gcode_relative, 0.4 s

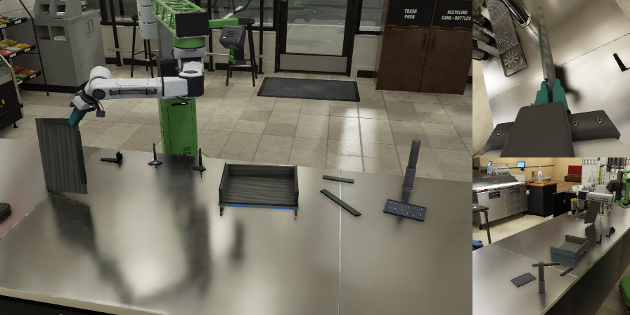R 557 -525 315, -29 -54 -79, -72 66 -19, 11. Base. Camera 2275 -426 965, -85 28 -45, 32 95 -1

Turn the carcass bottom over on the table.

G91 G1 X14.9 Y40.7 Z-31.1 A-10.4 B-9.7 C-16.2 S0.2
